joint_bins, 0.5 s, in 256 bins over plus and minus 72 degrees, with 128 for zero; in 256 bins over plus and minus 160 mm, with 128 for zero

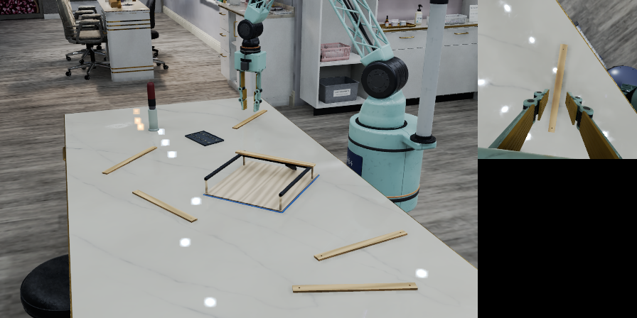R joints 51 30 125 0 25 84, 415 -470 71, 1 -1 -100, -71 71 -1, 48. Torso joints 7. Base. Camera 1126 1828 786, -25 -89 -38, -96 28 -1

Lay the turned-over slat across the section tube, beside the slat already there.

129 132 129 128 123 127 56 128 128 128 128
